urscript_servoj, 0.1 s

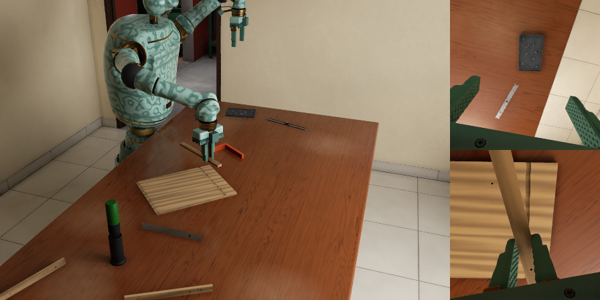R joints 114 59 -122 74 127 -85 -115, 546 -472 103, 0 1 -100, 50 87 0, 18. L joints 148 41 -110 105 164 -114 97, 441 190 377, 0 0 -100, 0 100 0, 110. Torso joints 255. Base. Camera 1132 -1957 937, -30 84 -45, 94 33 1
servoj([1.9897, 1.0370, -2.1361, 1.2946, 2.2237, -1.4803, -1.9996]) # right
rq_move(213) # right
servoj([2.5850, 0.7082, -1.9273, 1.8302, 2.8579, -1.9914, 1.6860]) # left
rq_move(0) # left
set_torso([0.255])
set_base([0.000, 0.000, 0.0000])

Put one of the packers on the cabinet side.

servoj([1.9571, 0.9885, -2.1449, 1.0455, 2.3148, -1.5065, -2.0833]) # right
rq_move(255) # right
servoj([2.5907, 0.7072, -1.9278, 1.8268, 2.8652, -1.9969, 1.6868]) # left
set_torso([0.253])
